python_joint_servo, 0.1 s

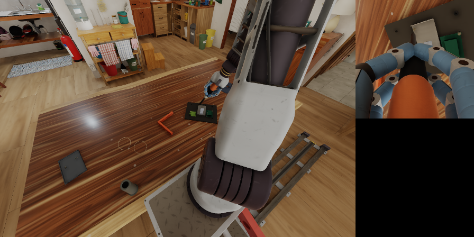R joints 52 30 115 36 36 71, 658 -351 919, 31 15 -94, -83 -44 -34, 0, tips 19 -6 145, 18 6 146, -18 6 146, -18 -10 145. Torso joints 416. Base. Head -34 50. Camera 273 147 1383, 53 -36 -77, -56 -83 0
arm.servo_j([0.914, 0.526, 2.012, 0.623, 0.622, 1.237])
arm.gripper.move(0.000)
arm.move_thumb(0.019, -0.006, 0.145)
arm.move_index(0.018, 0.006, 0.146)
arm.move_middle(-0.018, 0.006, 0.146)
arm.move_ring(-0.018, -0.010, 0.145)
torso.move(0.416)
base.move(0.000, 0.000, 0.000)
head.move(-0.595, 0.873)

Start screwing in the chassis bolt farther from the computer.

arm.servo_j([0.924, 0.551, 1.962, 0.594, 0.684, 1.259])
arm.move_thumb(0.018, 0.003, 0.141)
arm.move_index(0.018, -0.011, 0.137)
arm.move_middle(-0.018, -0.010, 0.138)
arm.move_ring(-0.018, 0.006, 0.138)
head.move(-0.594, 0.873)
